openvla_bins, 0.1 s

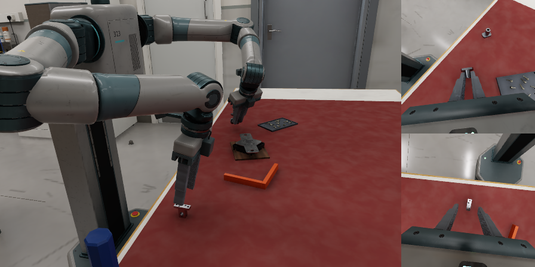R -39 143 738, -16 88 44, 32 -38 87, 60. L 158 -59 1285, -12 61 78, 88 -30 37, 17. Base. Camera 488, -6 -92 -38

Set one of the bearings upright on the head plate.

128 128 128 128 128 128 120 137 127 120 117 130 110 0 128 128 128
